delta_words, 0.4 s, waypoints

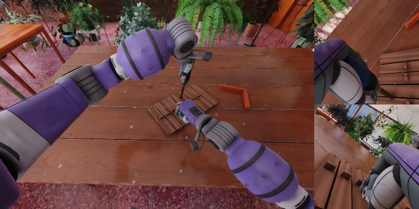R 92 453 330, -25 84 48, -40 -54 74, 0, tips 21 44 81, 18 47 124, 6 44 74, -10 40 66. L 120 336 430, -2 100 -3, -44 -4 -89, 28, tips 15 -27 123, 20 -71 125, 4 -69 124, -12 -68 122. Base. Head 17 50. Camera 480, 0 77 64, 100 0 0

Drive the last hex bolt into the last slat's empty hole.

R right 0t500500500i500501501m500500500r500500500 L left 1 up 23 away 5 close 15t503470488i500519494m501506498r500500500 B500500500
